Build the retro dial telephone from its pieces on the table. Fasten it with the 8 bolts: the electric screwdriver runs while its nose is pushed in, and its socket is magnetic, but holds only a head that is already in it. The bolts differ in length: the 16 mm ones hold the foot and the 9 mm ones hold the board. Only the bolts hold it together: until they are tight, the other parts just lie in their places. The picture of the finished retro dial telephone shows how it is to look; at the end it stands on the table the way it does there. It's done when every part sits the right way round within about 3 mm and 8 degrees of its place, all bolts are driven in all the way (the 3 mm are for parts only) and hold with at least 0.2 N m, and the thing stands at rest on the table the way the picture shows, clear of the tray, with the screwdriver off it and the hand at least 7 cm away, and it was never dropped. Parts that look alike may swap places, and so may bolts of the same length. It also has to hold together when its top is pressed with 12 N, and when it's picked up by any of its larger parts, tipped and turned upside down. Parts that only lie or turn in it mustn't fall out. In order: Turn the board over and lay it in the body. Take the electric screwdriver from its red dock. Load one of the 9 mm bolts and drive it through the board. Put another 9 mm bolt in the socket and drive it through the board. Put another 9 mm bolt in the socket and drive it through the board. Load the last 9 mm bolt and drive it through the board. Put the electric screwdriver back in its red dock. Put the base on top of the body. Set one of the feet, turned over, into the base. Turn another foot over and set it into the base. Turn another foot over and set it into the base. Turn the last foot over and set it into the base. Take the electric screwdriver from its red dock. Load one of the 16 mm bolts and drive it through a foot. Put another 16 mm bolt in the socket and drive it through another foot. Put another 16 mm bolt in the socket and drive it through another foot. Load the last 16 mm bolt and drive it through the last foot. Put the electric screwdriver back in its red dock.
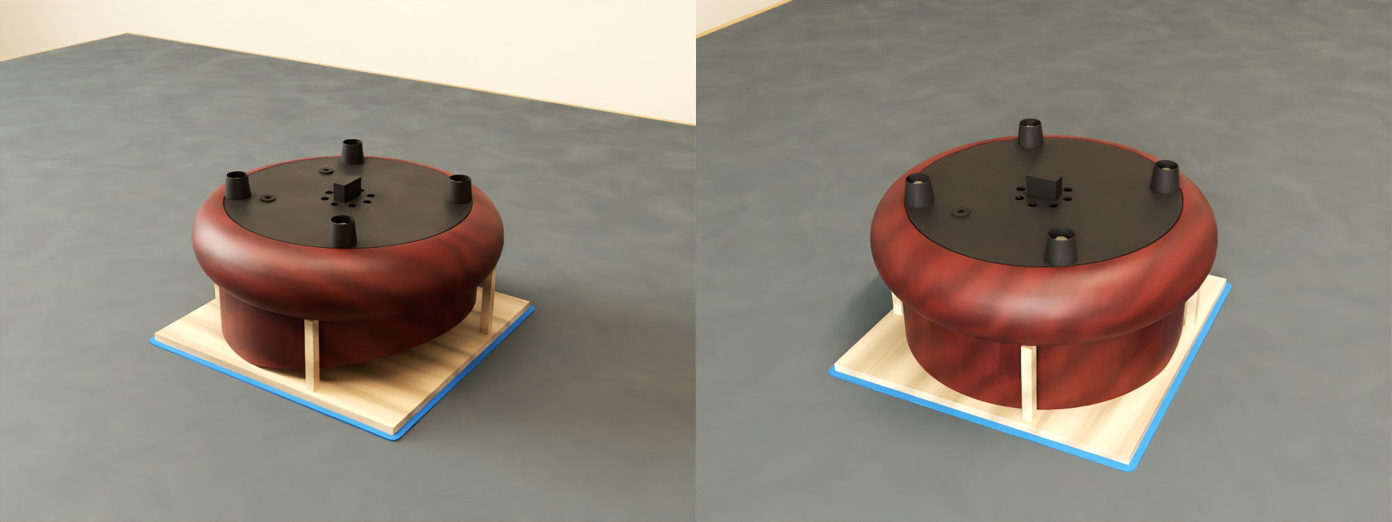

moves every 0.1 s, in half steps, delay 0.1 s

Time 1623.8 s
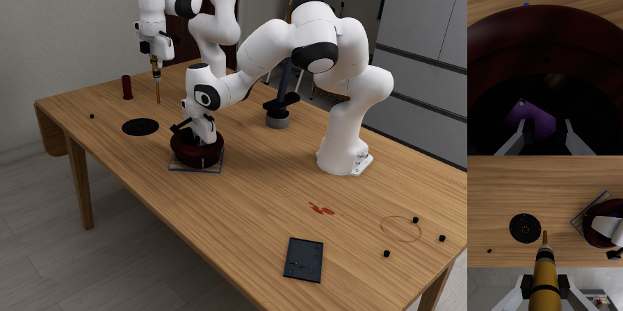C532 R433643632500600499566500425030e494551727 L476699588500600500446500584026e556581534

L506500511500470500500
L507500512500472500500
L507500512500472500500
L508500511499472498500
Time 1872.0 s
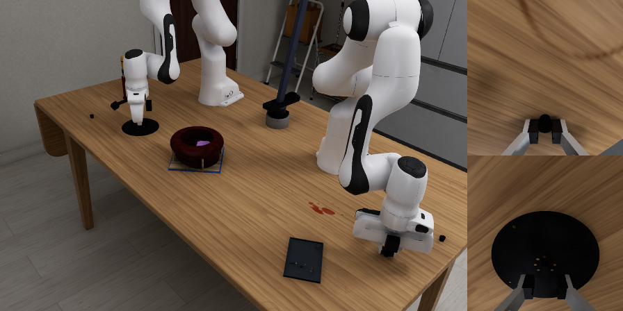C532 R410709644500600500486500599026e447563688 L612713465500600500595500468015e600569527

R500520500
R500516500
hold
hold
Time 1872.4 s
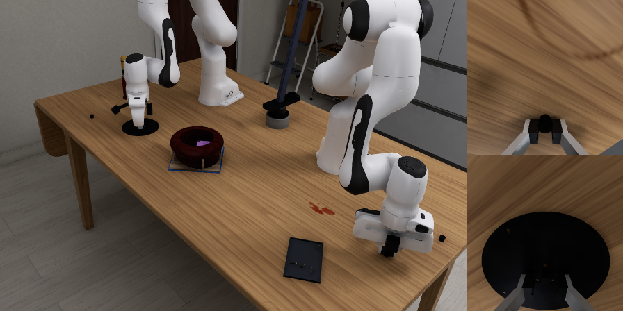C532 R410713644500600500486500599026e444566685 L612713465500600500595500468015e600569527

hold
hold
hold
R500500500500500500474
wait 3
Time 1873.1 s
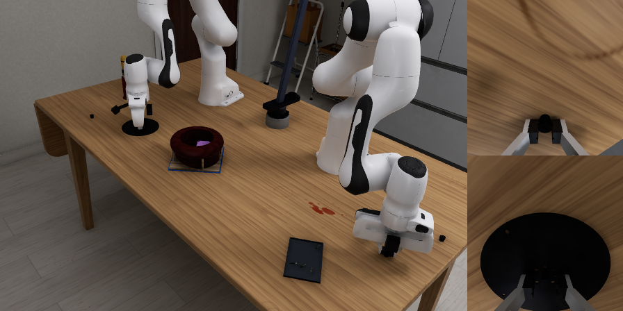C532 R410714644500600500486500599019e444566685 L612713465500600500595500468015e600569527

hold
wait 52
R500498500
R502488499
R504472495
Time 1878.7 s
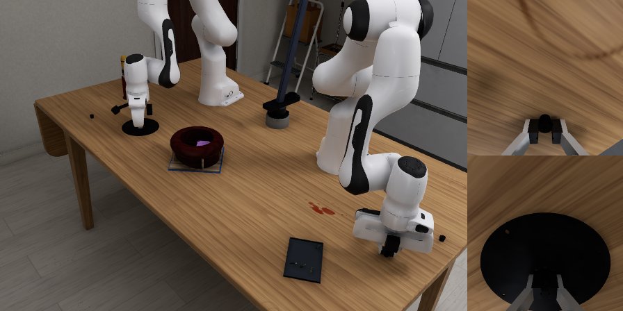C532 R410713644500600500486500599007e444566685 L612713465500600500595500468015e600569527

R512458486500508500500
R525450476500520500500
R541446464500536500500
R550442453500550500500
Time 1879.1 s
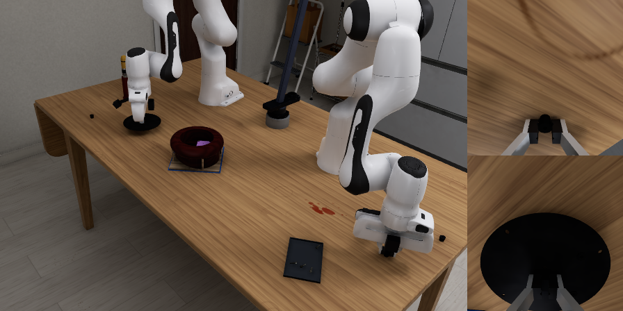C532 R414705640499600500496500600007e450561688 L612713465500600500595500468015e601569527

R559442446500558500500
R564444442500560500500
R567450440500560500500
R569456438499560498500
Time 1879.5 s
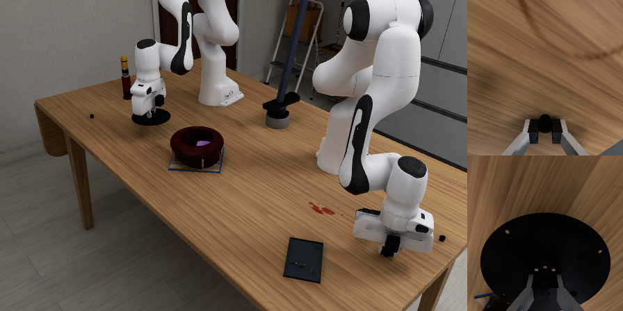C532 R426693629499600499539501592007e463555691 L612713465500600500595500468015e601569527

R570460437499560498500
R572460436500562500500
R571464434500562500500
R574468435500560500500
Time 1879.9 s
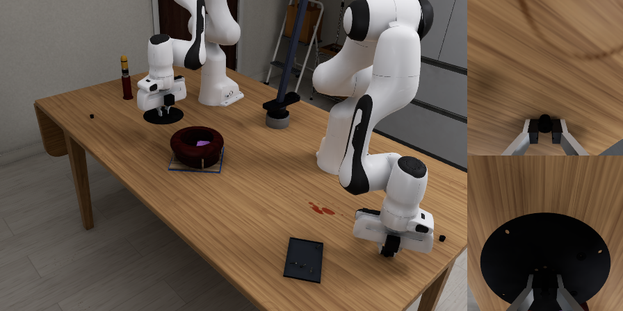C532 R441685615499600499576501565007e471553693 L612713465500600500595500468015e600569527

R574476435499560498500
R575480434499562498500
R575490434500562500500
R575498434500560500500
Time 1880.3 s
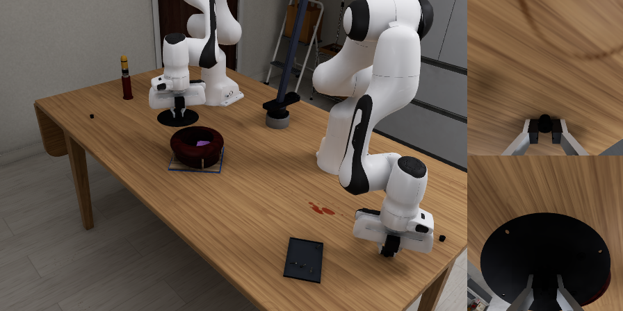C532 R457680601499600499597501523007e474554690 L612713465500600500595500468015e600569527

R570512437499546498500
R562522443499528498500
R547530460499512498500
R529530476
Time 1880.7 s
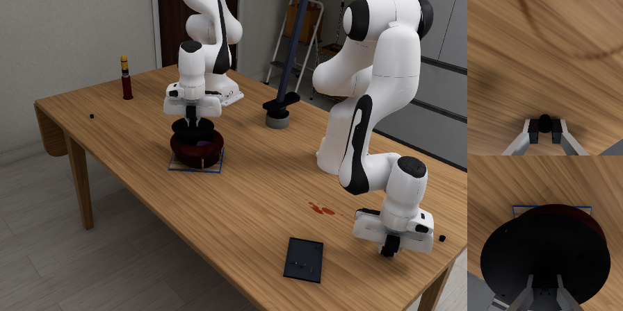C532 R471684589500600500600500494007e474558680 L612713465500600500595500468015e600569527

R510528490
R502524496
R500514500
hold
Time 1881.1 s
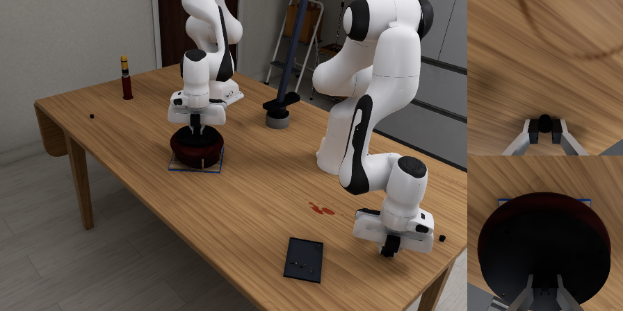C532 R473689587500600499600500494007e473561674 L612713465500600500595500468015e600569527

hold
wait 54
R500500500502500499500
R500504497504502495500
R502506499507502492500
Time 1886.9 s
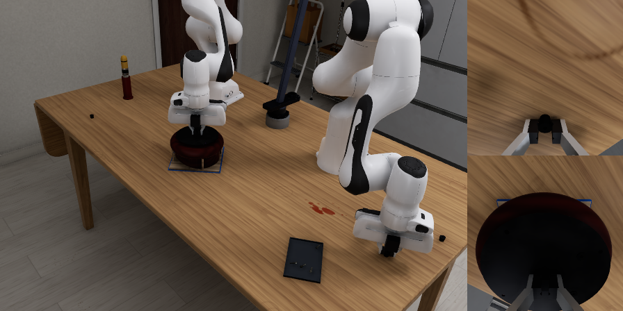C532 R473689587500600499600500494007e473561674 L612713465500600500595500468015e600569527

R502506499
hold
R497502500
R494502499
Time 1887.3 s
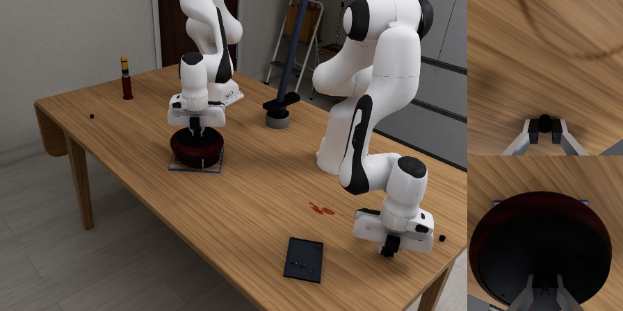C532 R474691586504600502600497493007e471563672 L612713465500600500595500468015e600569527

R494500499
R497500500500500500500
R499500498498500501500
R499502498498500504500
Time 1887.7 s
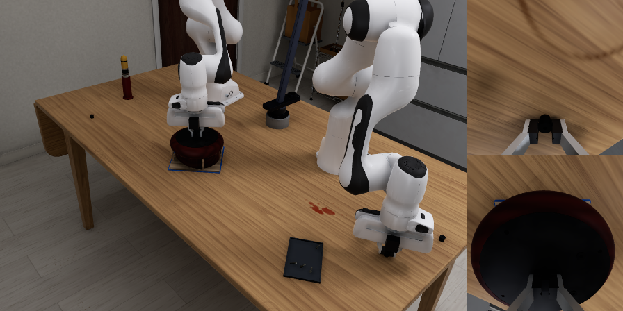C532 R473691586503600502600497493007e471563672 L612713465500600500595500468015e600569527

R499502498498500504500
R499502498498500504500
R499502498497500502500
R499504498495500504500
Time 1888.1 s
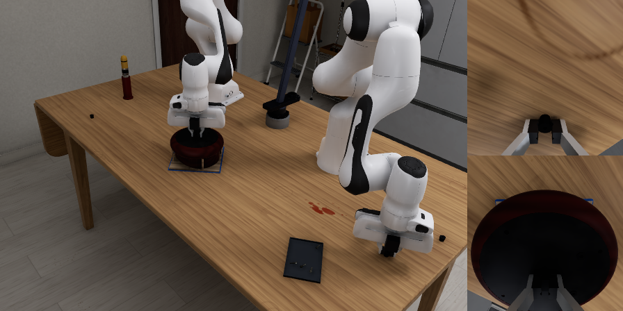C532 R473691586501600501600499493007e472563672 L612713465500600500595500468015e600569527

hold
hold
R499504498498500501500
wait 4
R499502498
R499500496
R502500496
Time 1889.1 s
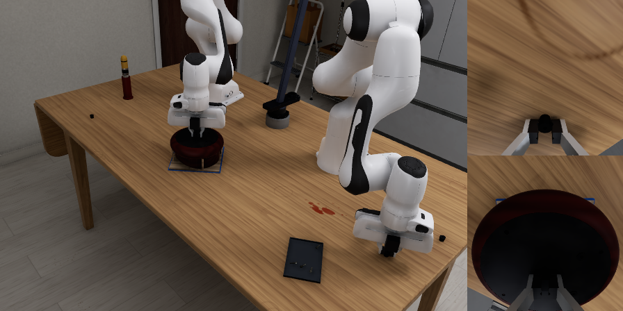C532 R473691586500600500600500493007e472563672 L612713465500600500595500468015e600569527

R503498498
R506498501
R504498505
R502500506
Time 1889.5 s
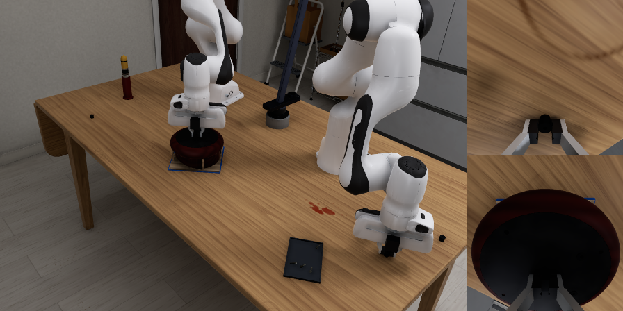C532 R473691586499600500600501493007e472563672 L612713465500600500595500468015e600569527

R499500506
R496502505
R495504504
R496504501
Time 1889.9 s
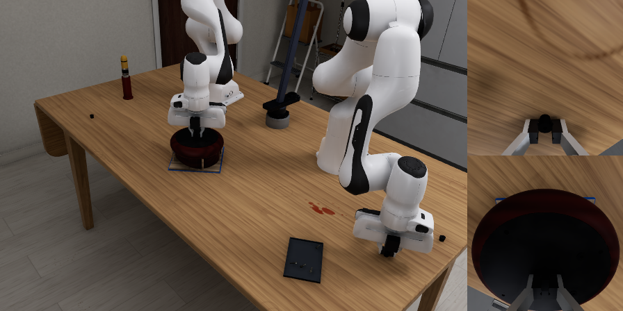C532 R473691586499600499600501493007e472562672 L612713465500600500595500468015e600569527

R496502498
R499502496
R502502496
R503500498
R506500501
R502500503
R502500506
R501500504
R500502503
R500502500
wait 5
R500504500
R500506503
